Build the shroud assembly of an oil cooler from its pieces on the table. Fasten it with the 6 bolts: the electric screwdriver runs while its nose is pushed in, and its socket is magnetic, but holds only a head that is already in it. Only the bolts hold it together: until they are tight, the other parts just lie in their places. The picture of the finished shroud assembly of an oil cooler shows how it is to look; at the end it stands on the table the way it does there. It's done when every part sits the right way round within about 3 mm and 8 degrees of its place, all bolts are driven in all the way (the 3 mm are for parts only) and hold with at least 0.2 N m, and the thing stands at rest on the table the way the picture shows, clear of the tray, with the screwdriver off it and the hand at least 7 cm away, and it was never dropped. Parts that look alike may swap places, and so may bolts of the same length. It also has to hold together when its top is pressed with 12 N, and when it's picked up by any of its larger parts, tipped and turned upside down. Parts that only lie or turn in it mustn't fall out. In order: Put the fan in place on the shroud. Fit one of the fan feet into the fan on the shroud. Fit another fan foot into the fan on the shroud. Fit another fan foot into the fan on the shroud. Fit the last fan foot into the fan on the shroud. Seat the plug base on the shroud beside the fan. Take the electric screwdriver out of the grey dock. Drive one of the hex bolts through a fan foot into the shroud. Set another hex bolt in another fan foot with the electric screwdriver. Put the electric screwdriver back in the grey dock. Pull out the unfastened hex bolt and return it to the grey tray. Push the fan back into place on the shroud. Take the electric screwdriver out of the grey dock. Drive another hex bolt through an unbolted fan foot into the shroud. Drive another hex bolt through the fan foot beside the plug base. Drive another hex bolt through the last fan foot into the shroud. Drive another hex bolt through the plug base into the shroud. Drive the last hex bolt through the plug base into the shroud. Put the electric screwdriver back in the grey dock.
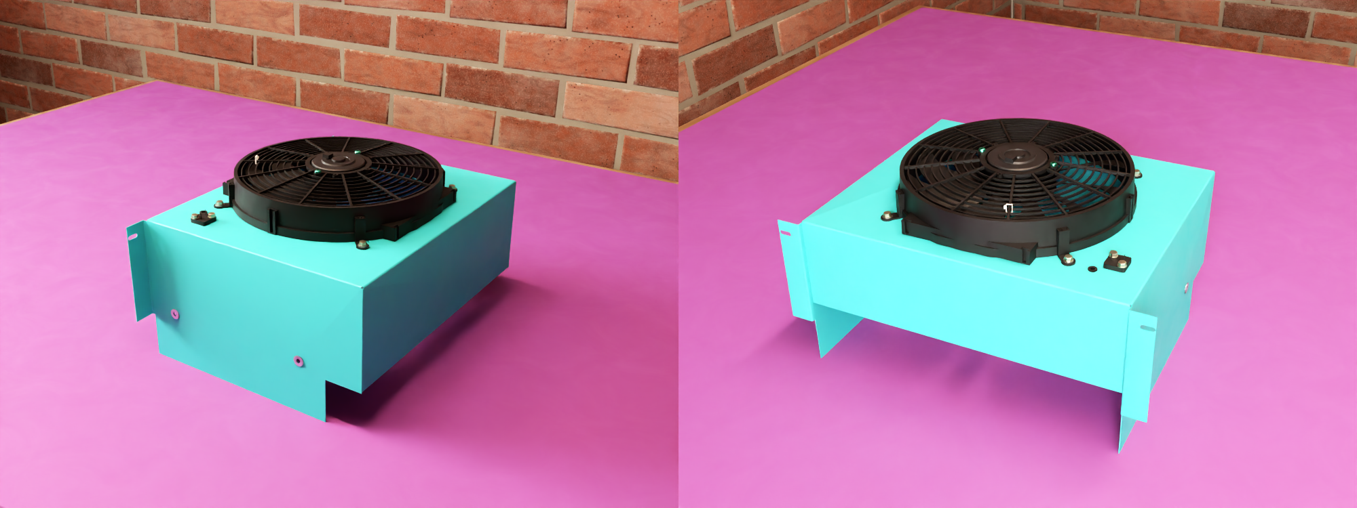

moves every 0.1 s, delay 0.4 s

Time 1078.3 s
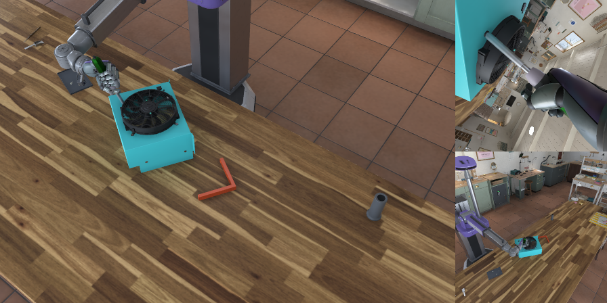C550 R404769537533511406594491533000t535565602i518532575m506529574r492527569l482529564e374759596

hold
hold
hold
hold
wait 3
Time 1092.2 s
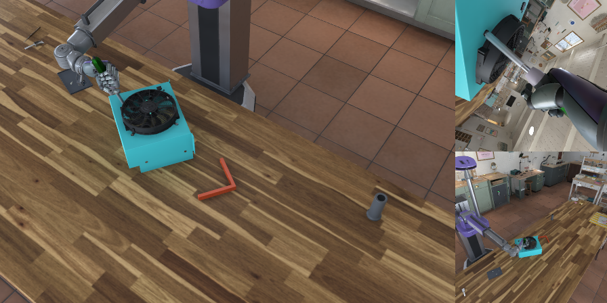C550 R403769537534511406594490533000t535565602i519532575m506529574r492527569l481529564e373759596

R501499498
R502498497t499503499
hold
hold
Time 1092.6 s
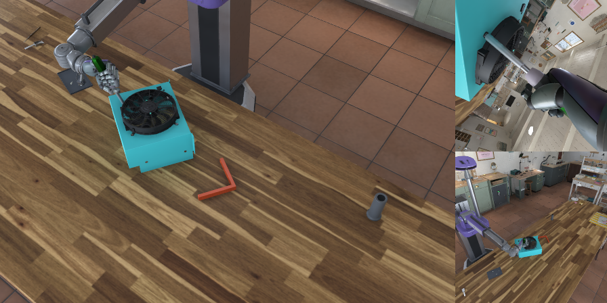C550 R403769538534510406594490533000t535565602i519532575m506529574r492527569l481529564e373759596

R500498502l501500492
R499498504
R499498505
R499498505
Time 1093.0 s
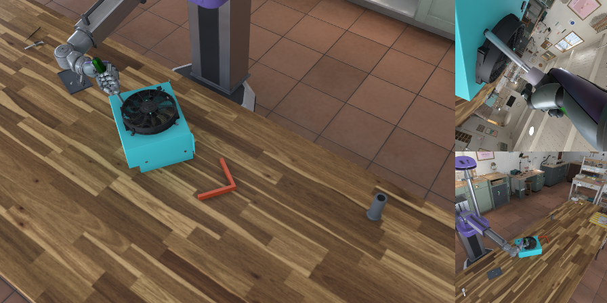C550 R404769536534511407594490533000t536565602i519532575m506529574r492527569l482528564e374759595

R499498505
hold
R500499501
R500499500t499503498l502501493
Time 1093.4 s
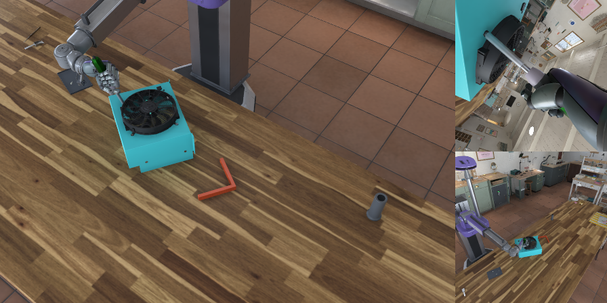C550 R403769537534511406594491533000t536565602i519532575m506529574r492526569l481528564e373759596

R501499499
hold
hold
hold
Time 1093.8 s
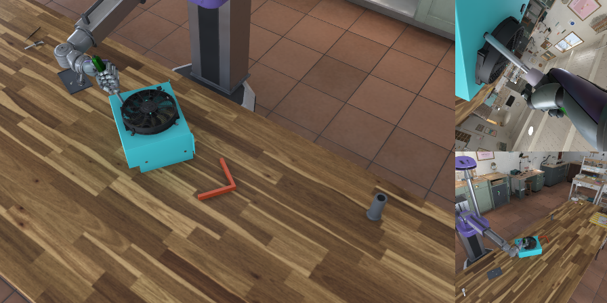C550 R403769538534510406594491533000t536565602i519532575m506529574r492526569l481528564e373759596

hold
Rt498502498
hold
hold
hold
Rt499502499
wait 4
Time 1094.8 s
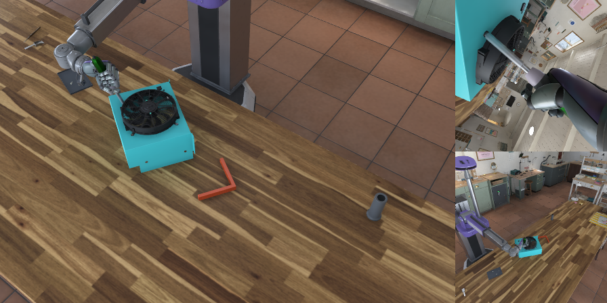C550 R403769537534511407594490533000t535565601i519532575m506529574r492526569l481529564e373759596

hold
Rt499502500
hold
hold
hold
hold
hold
Rt499503498
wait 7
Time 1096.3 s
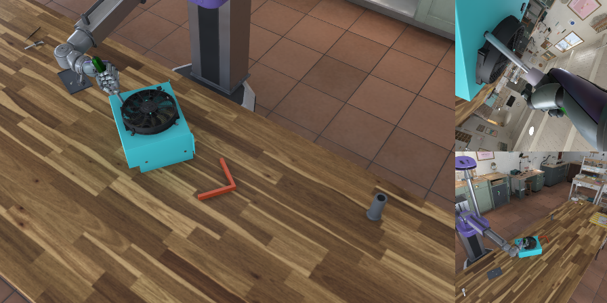C550 R403769537534511407594490533000t535565602i519532575m506529574r492526569l482529564e373759596

hold
hold
hold
hold
hold
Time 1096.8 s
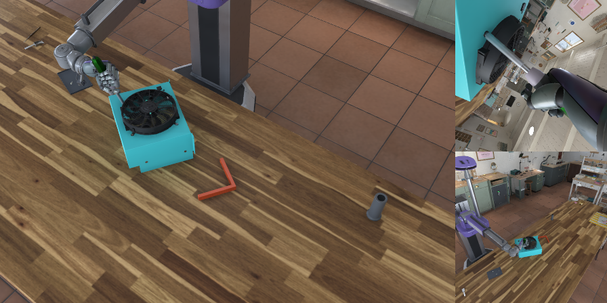C550 R403769537534511407594490533000t535565602i519532575m506529574r492527569l482529564e373759596

hold
hold
hold
hold
Rt498503498
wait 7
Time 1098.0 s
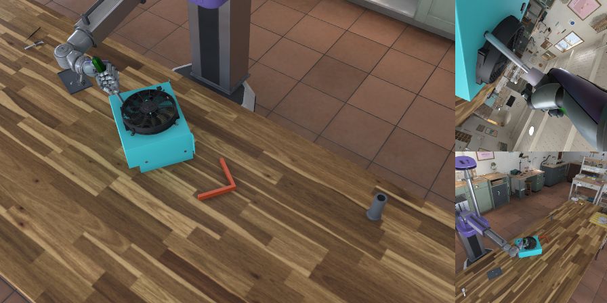C550 R403769537534511407594490533000t535565602i519532575m506529574r492527569l482529564e373759596

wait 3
Rt499502498
hold
hold
Rt499502499
hold
R500498501t499502500
hold
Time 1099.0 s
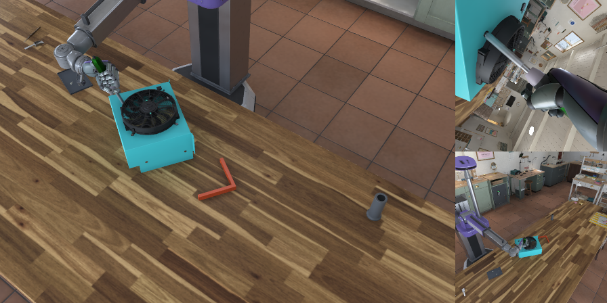C550 R403769537534511407594490533000t535566601i519532575m506529574r492527569l482529564e373759596

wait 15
R500497501t499503498
R500496501
R499494501l502501493
R499493501
R499493501
R498492501
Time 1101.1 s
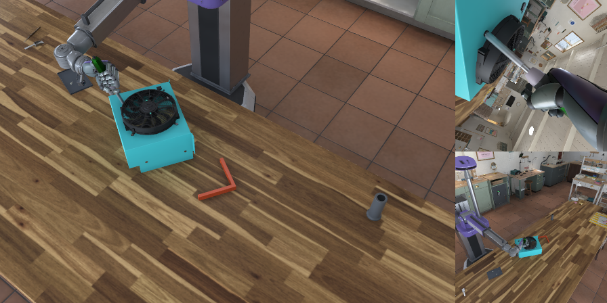C550 R403769537534510406594490533000t536565602i519532575m506529574r492527569l482529564e373759596

R498491501t499502499
R498491501
R498492501
R498494501
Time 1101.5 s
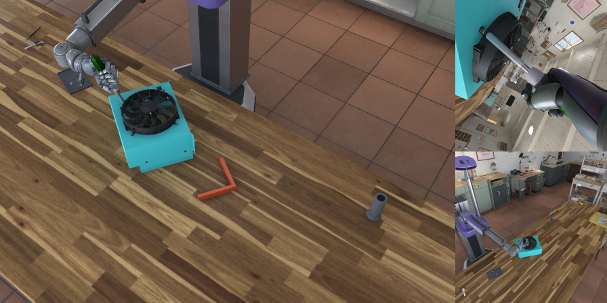C550 R403766537534510406594490533000t535566601i519532575m506529574r492527569l482529564e373757596

hold
hold
hold
hold
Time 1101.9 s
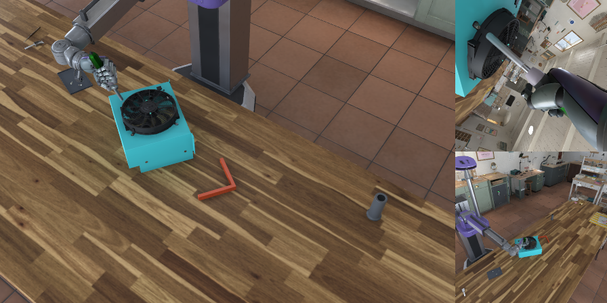C550 R402764537534510406594490533000t536566602i519532575m506529574r492527569l482529564e372755596

hold
hold
Rt498501499
hold
hold
hold
Rt499502500
hold
hold
hold
hold
hold
hold
hold
hold
Rt499502498
hold
hold
hold
hold
hold
hold
Rl502500493
hold
hold
Rt499502500
hold
hold
hold
hold
hold
hold
hold
hold
Rt498502498
hold
hold
Rt499502499
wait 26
Rl502500494
hold
hold
hold
hold
hold
hold
hold
hold
hold
hold
Rl502500493
hold
hold
hold
hold
hold
Rl502501493
hold
Rt499501500
hold
hold
Rt499502499
hold
hold
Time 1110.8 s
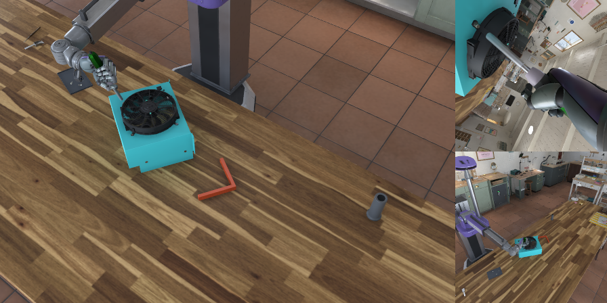C550 R402764537534510406594490533000t535565601i519532575m506529574r492527569l482529564e372755596

hold
hold
hold
hold
hold
hold
hold
hold
hold
hold
Rt499503498l502500493
hold
hold
hold
hold
hold
Rt499502499
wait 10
Rt498501499
hold
hold
hold
hold
hold
hold
Rt499502500
hold
hold
hold
hold
hold
Rt499502498
hold
hold
hold
hold
hold
hold
hold
R500490502
R500480502t499502500
R507474499501501501500
R518476494501503501500
R532482488501503501500
R543489484501503501500
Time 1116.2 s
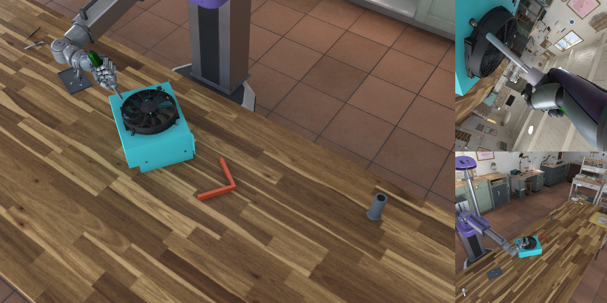C550 R402760537534510406594490533000t535565601i519532575m506529574r492527569l482529564e372752596

R549494481
R550496481501502500500
R549498481501502501500
R549500481501502501500t499502498
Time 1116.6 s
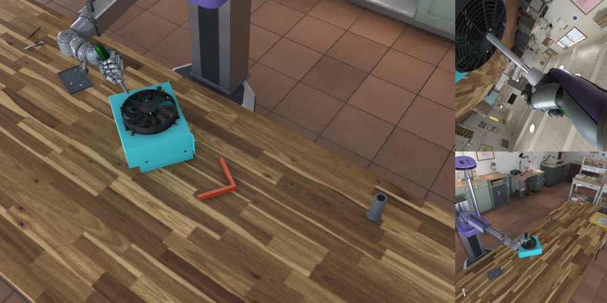C550 R414753531530512405595491529000t536565602i519532575m506529574r492527569l482529564e384745593

R549502481501501501500
R549505481501501501500
R548507481499501502500
R548508481498501503500
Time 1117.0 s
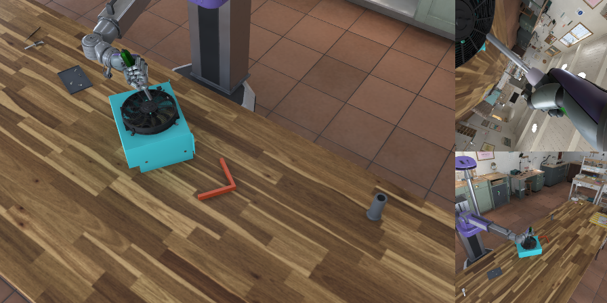C550 R435753522527514405596491526000t536565602i519532575m506529574r492527569l482529564e403744586

R547509482498501503500
R547511483499500503500t498502499
R540510486499500503500
R531507489499500502500
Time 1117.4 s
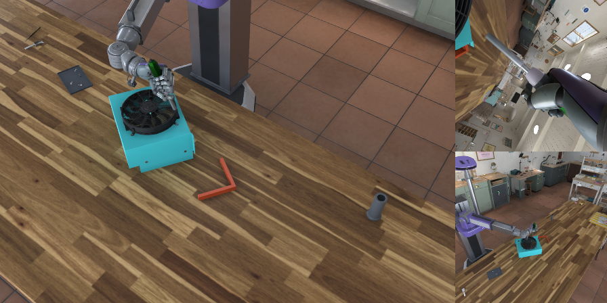C550 R455756513525513404597494525000t536566601i519532575m506529574r492527569l482529564e421746579

R518503495
R507500499500500501500
hold
hold
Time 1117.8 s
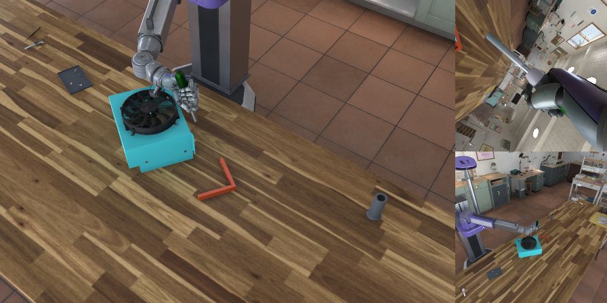C550 R472761506525512404597498525000t535566601i519532575m506529574r492527569l482529564e435750572

hold
Rt499501500l502501494
hold
R499498502
B500501500
R498498503l502500493 B500502500
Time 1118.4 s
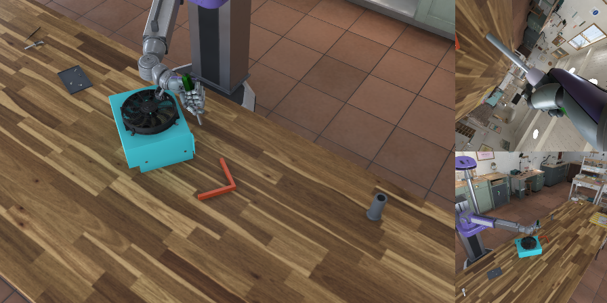C550 R473761506525512404597499525000t535565602i519532575m506529574r492527569l482529564e437750572

R498498503t499502499 B500503500
R497498503 B500504500
R496498504 B500504500
R495498504 B500504500
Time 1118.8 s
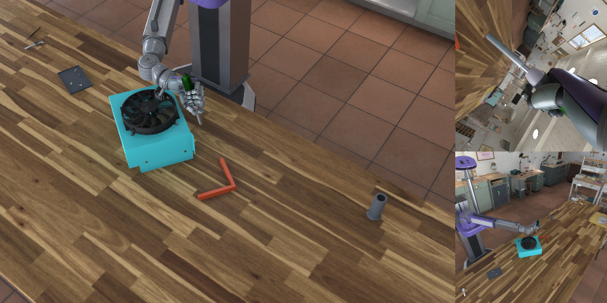C550 R473761506525512404597499525000t535565602i519532575m506529574r492527569l482529565e437750572

R494498505 B500505500
R495498505 B500506500
R495498505 B500507500
R494498506 B500507500
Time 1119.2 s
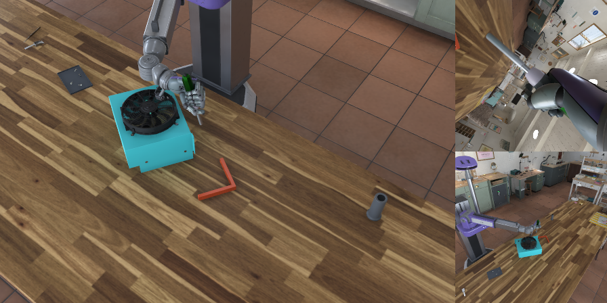C550 R473761506525512404597499525000t535565602i519532575m506529574r492527569l482529564e437750572

R493498507 B500508500
R493498507 B500509500
R493498506 B500509500
R492498507 B500509500
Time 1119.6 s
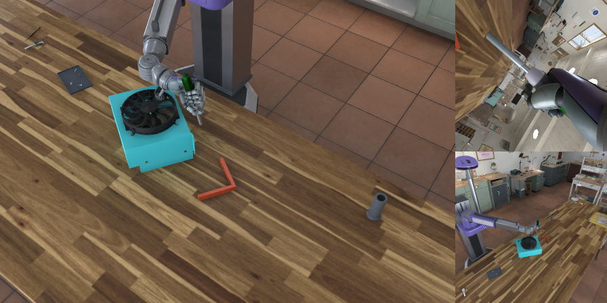C550 R473761505524512404597499525000t535565602i519532575m506529574r492527569l482529564e437750572

R490498508 B500510500
R491498508t499502498 B500511500
R491498508 B500511500
R490498508 B500511500
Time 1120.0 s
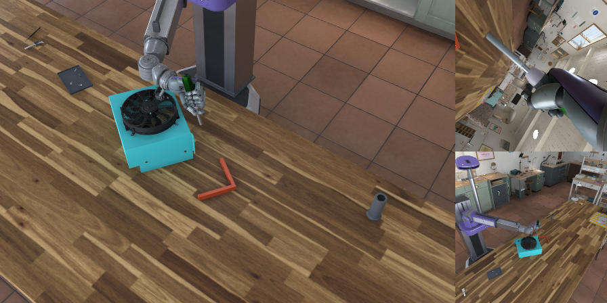C550 R473761505525512404597499525000t535565602i519532575m506529574r492527569l482529564e438750572

R489498509 B499512500
R489498509 B499513500
R489498510 B500514500
R489499509t499501500 B500514500
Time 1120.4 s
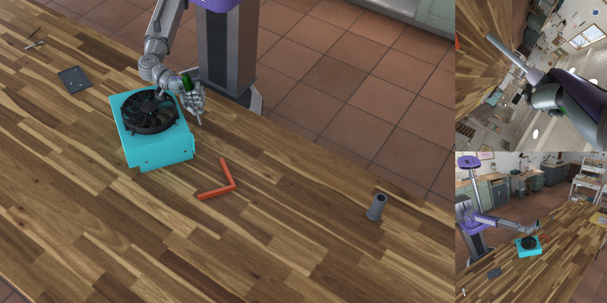C550 R473761505525512404597499525000t535566601i519532575m506529574r492527569l482529564e439750572

R488498509 B500514500
R488498510 B500514500
R487498511 B500515500
R487498511 B500515500
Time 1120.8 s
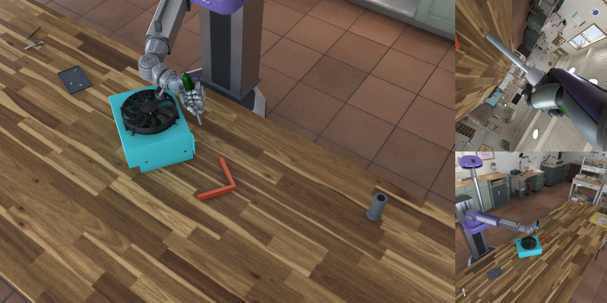C550 R473761505525512404597499525000t535566601i519532575m506529574r492527569l482529564e440750571

R487498511 B500515500
R486498510 B500515500
R486498511 B500516500
R487498511 B500517500
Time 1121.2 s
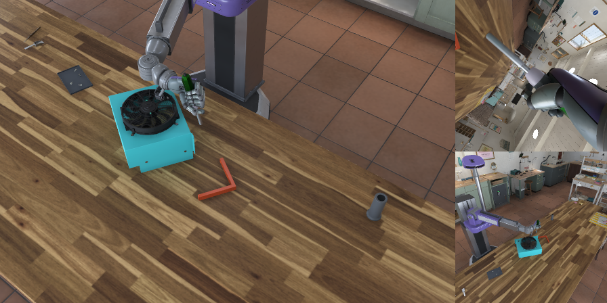C550 R473761506525512404597499525000t535565601i519532575m506529574r492527569l482529564e440750571

R486498511 B500517500
R485498511 B500516500
R485498512 B500517500
R486498512 B500517500
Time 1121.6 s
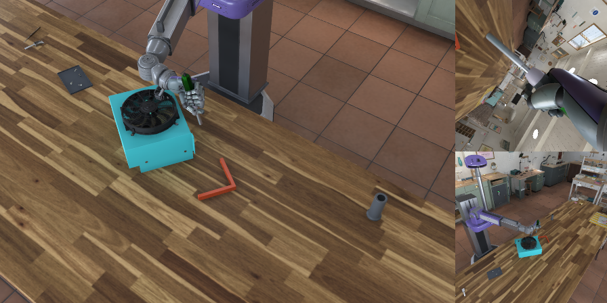C550 R473761506525512404597499525000t535565601i519532575m506529574r492527569l482529564e441750571

R486499511t499502500 B500517500
R485498512 B500518500
R485498512 B500518500
R485498512 B499518500
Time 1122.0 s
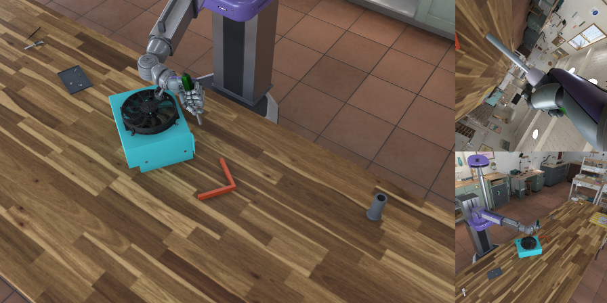C550 R473761505525512404597499525000t535565601i519532575m506529574r492527569l482529564e442750571

R485498512 B499518500
R485498512 B500518500
R485499512t498502498 B500517500
R485499512 B500517500
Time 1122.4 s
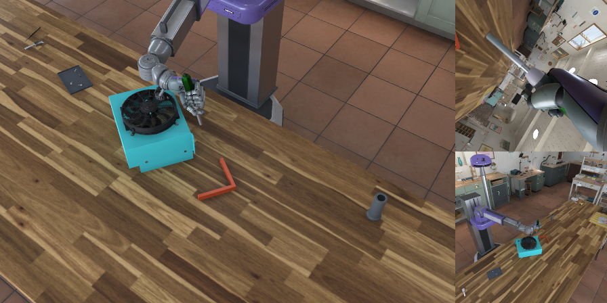C550 R473761505525512404597499525000t536565603i519532575m506529574r492527569l482529564e443750570

R485498512 B500517500
R485498512 B500518500
R486498512 B500518500
R486498512 B500517500
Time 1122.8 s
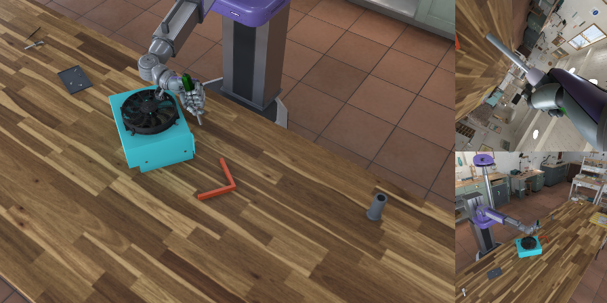C550 R473761506525512404597499525000t535565602i519532575m506529574r492527569l482529564e444750570

R485498511 B500517500
R485498512 B500517500
R486499511 B500517500
R487498511l502500493 B500516500
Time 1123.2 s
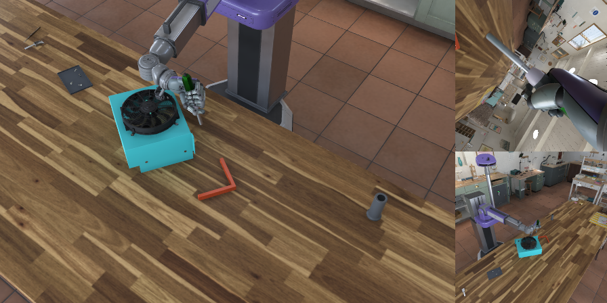C550 R473761505524512404597499525000t535565601i519532575m506529574r492527569l482529564e445750569

R486498511 B500516500
R486498511 B500516500
R487498511 B500515500
R487498511 B499515500
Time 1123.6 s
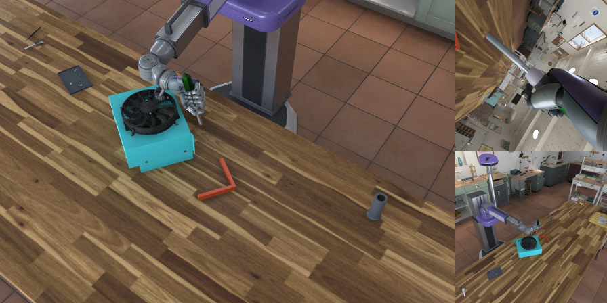C550 R474761505525512404597499525000t535565601i519532575m506529574r492527569l482529564e446750569

R487498510 B499515500
R489498510t499501500 B500515500
R488499510 B500514500
R488499510 B500513500
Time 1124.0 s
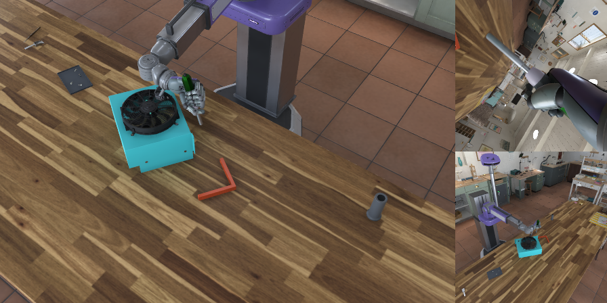C550 R473761506524512404597499525000t535565601i519532575m506529574r492527569l482529564e447750568

R489498509 B500513500
R489498509 B500513500
R489498508t499502499 B500512500
R490498509 B500512500
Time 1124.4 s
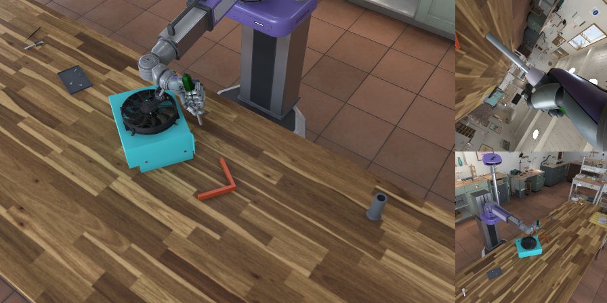C550 R473761506524512404597499525000t535565602i519532575m506529574r492527569l482529564e448750568

R491498508 B500512500
R491499508 B500511500
R491499507 B500510500
R491498508 B500509500
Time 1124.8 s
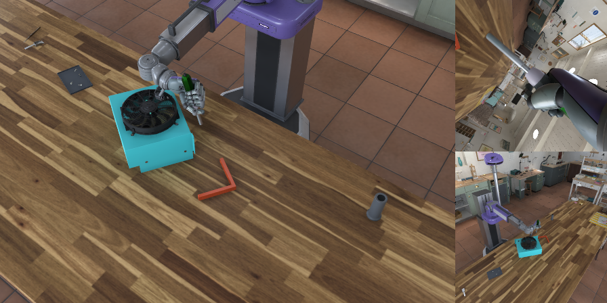C550 R473761505525512404597499525000t535565602i519532575m506529574r492527569l482529564e449750567

R493498507 B500509500
R493498507 B500509500
R494499506 B500508500
R493498506 B500507500
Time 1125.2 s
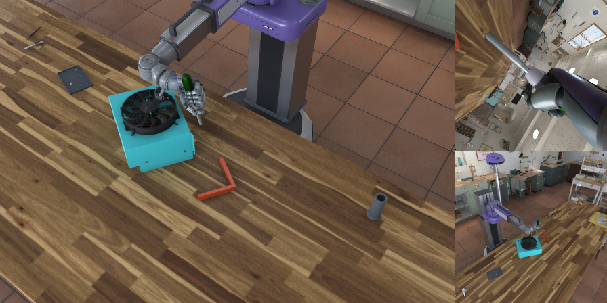C550 R473761505525512404597499525000t535565602i519532575m506529574r492527569l482529564e449750567

R494498505 B500507500
R495498505 B500506500
R496499504 B500505500
R496499505 B500505500
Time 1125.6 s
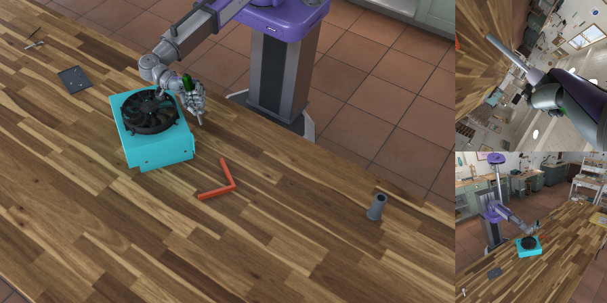C550 R473761505524512404597499525000t535565602i519532575m506529574r492527569l482529564e450750566

R496498504 B500504500
R497498503 B500503500
R497498503 B500503500
hold
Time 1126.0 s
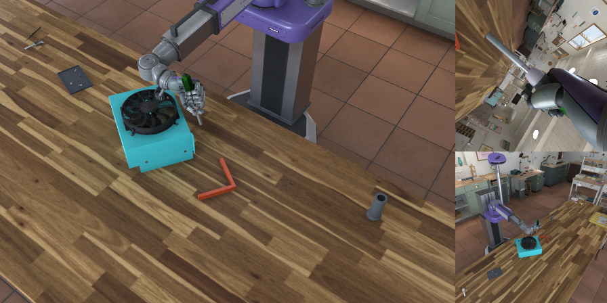C550 R473761505525512404597499525000t535565602i519532575m506529574r492527569l482529564e450750566

R499498502 B500502500
hold
R500499502
R500499502
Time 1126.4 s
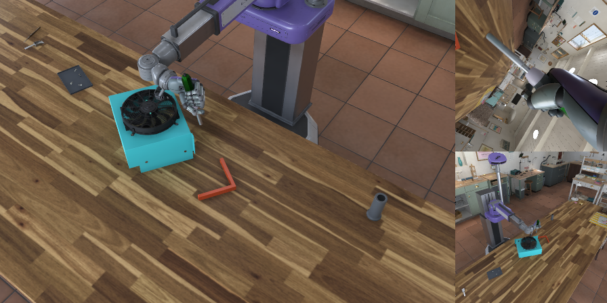C550 R473761505525512404597499525000t535565602i519532575m506529574r492527569l482529564e450750566

hold
hold
Rt499503498
hold
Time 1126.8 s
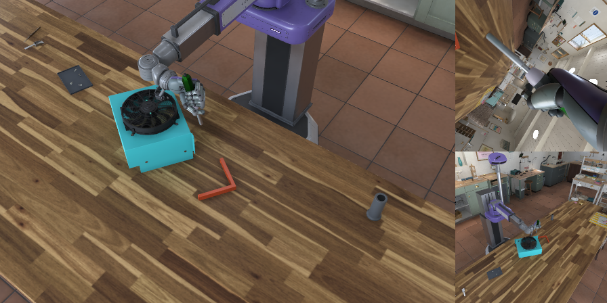C550 R473761505525512404597499525000t535565602i519532575m506529574r492527569l482529564e450750566

hold
Rt499502499
hold
hold
R500499501500500500500
hold
hold
R500498502
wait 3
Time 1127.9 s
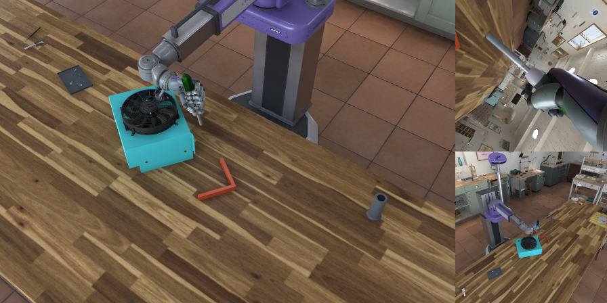C550 R473761505525512404597499525000t535566601i519532575m506529574r492527569l482529564e450750566

hold
Rt498501499
hold
hold
hold
hold
Rt499502500
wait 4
Rt499502499
hold
R504498500
R515499495
R528499490500501501500
R540499486
R546499483500501502500
R549500481
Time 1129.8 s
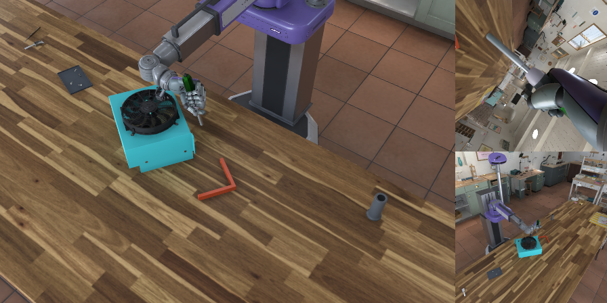C550 R476761504525512404597499525000t535565602i519532575m506529574r492527569l482529564e452750565

R548500482t499502498
R549500482501501501500
R549500481500501502500
R550500481
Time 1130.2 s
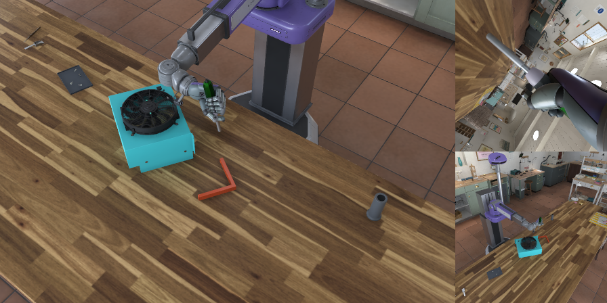C550 R494762496523512403597501523000t535565602i519532575m506529574r492527569l482529564e469750560

R550500481500500502500
R550500481
R549500481500501502500t499501500
R548499482
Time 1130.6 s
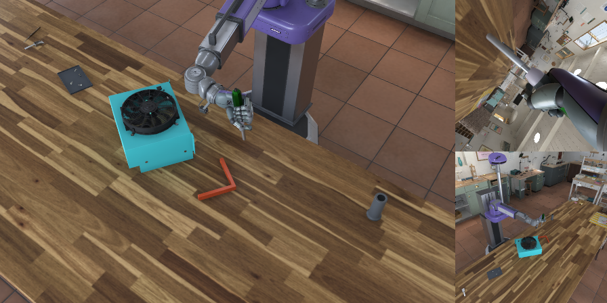C550 R514763487522512403597503522000t535566601i519532575m506529574r492527569l482529564e486750553

R548499482500501501500
R549499481500501501500
R550500481500501502500
R549499481
